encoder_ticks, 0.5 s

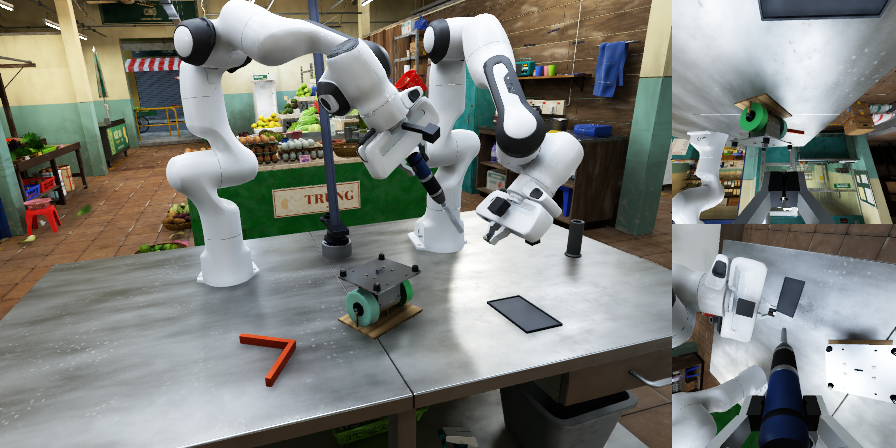R joints 20 -4 22 124 39 42 -1, 467 72 377, 1 56 -83, 31 -79 -53, 31. L joints -15 0 16 146 61 53 45, 490 251 189, 0 -69 -72, 100 0 1, 3. Camera 1300 -319 541, -92 23 -31, 25 97 -5
2278,2004,2297,3454,2495,2530,2035,31,1881,2045,2234,3705,2741,2649,2561,3

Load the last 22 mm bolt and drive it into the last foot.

2285,2071,2296,3422,2603,2478,1936,0,1881,2045,2234,3704,2740,2651,2561,0
